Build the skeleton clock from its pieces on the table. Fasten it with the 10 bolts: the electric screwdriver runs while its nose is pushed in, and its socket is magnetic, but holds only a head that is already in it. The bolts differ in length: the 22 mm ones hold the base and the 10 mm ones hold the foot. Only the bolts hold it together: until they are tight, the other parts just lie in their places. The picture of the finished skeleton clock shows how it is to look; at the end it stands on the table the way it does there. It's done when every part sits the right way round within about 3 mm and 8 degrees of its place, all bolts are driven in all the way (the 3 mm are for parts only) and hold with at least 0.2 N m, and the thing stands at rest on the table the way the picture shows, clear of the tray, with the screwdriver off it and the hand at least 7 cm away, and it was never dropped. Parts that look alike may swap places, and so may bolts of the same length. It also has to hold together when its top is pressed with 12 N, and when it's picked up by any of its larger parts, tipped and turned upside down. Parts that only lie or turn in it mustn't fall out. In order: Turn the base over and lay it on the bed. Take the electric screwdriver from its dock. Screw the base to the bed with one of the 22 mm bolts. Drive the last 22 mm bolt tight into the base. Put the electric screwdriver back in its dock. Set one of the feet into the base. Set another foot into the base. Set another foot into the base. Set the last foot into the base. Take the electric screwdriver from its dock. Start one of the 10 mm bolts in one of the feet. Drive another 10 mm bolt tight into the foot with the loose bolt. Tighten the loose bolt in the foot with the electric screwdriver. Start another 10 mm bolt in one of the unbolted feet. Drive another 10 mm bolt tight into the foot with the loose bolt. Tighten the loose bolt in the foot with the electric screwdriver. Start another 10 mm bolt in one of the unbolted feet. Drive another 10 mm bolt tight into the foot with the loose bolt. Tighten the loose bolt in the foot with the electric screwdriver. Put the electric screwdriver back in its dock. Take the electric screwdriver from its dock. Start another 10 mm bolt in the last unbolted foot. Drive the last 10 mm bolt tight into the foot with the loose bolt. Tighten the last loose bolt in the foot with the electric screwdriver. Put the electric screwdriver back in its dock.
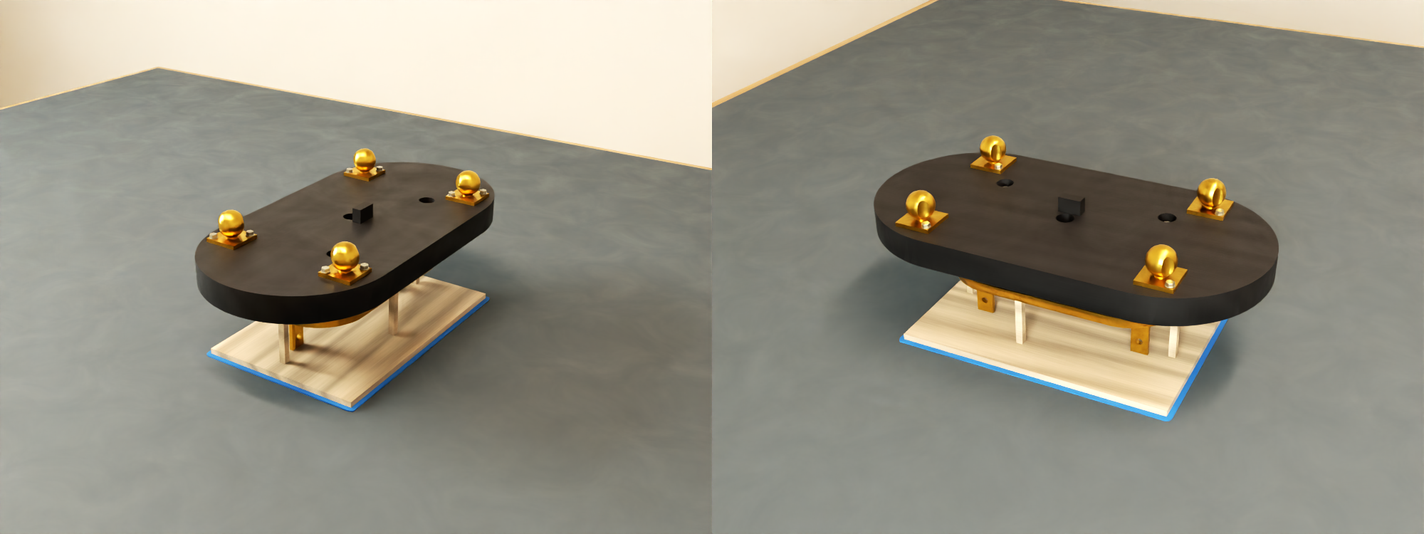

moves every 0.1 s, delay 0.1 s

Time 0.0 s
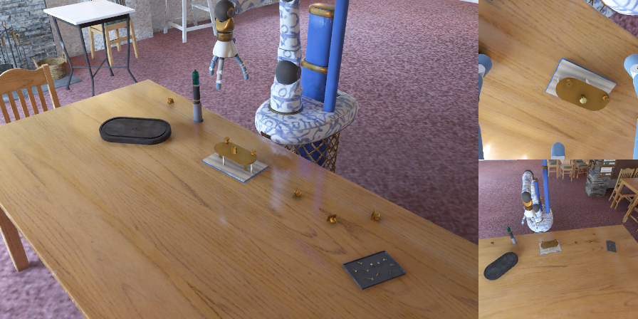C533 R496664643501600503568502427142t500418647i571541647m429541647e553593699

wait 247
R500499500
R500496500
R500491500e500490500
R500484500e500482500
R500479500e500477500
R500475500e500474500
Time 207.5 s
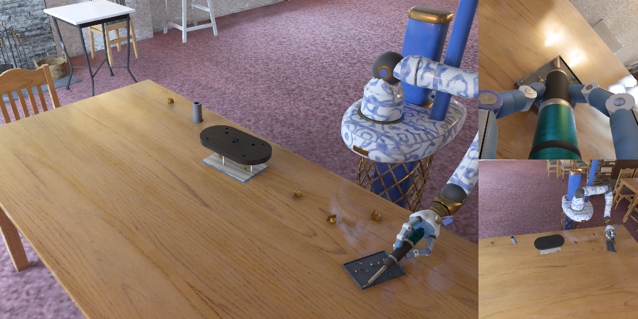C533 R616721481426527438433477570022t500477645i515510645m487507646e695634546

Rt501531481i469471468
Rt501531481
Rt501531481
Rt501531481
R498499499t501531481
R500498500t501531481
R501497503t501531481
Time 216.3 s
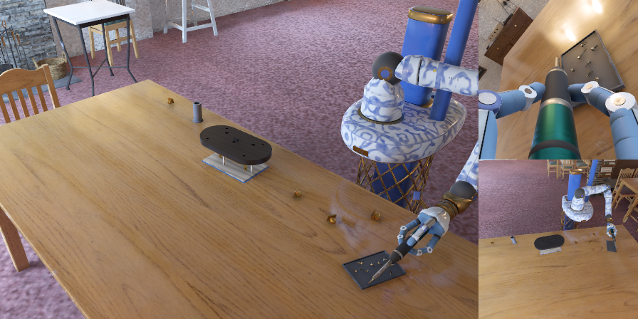C533 R624724479421528445506593537022t500477645i516510645m488508646e700635552

Rt502531482
Rt502531481
Rt502531481
Rt502531481
Rt502531482
Rt502531482
Rt502531482
Rt502531481
Rt502531481
Rt502531481
Rt502531481
Rt502531481
Rt502531481
Rt502531481
Rt502531481
Rt502531481
Rt502531481
Rt502531481
Rt502531481
Rt502531481i469471468
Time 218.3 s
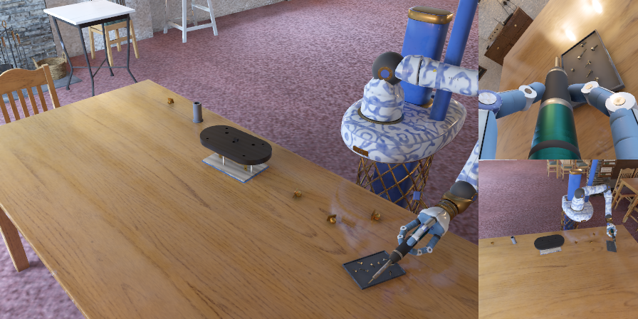C533 R624724479421527445506593537022t500477645i516510645m488508646e700635552

Rt502531481
Rt502531481
Rt502531481
Rt502531481
Rt502531481
Rt502531481
R500497500499501499500t502531481
R500494500498501497500t502531481
R498489501495503492500t502531481
R497483502490506486500t502531481
R495479501484510478500t502531481e503477508
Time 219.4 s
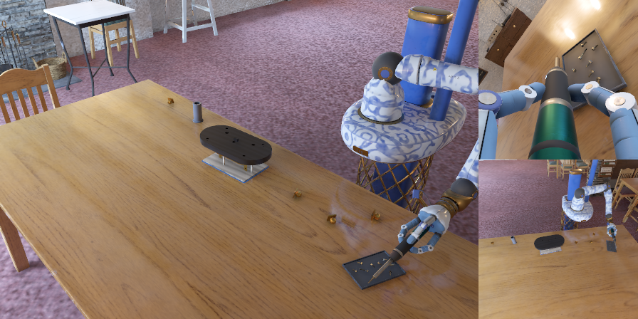C533 R624722479422530445513593533022t500477645i516510645m488507646e700631553

R493477500480514471500t502531481
R491475500478518468500t502531481m521485484
R491474500478520467500t502531481
R490475500479522468500t502531481
R489476500480524469500t502531481
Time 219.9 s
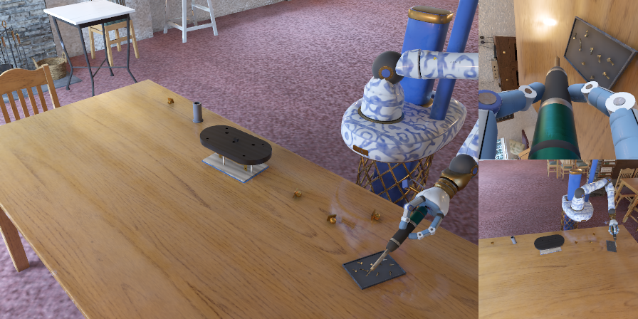C533 R623710477429551451564576488022t500477645i516510645m488507646e700616556

R487478498481526470500t502531481
R486478497482527470500t502531481
R485478499484529470500t502531481
R484479501485530471500t502531481
R481479502486532473500t502531481
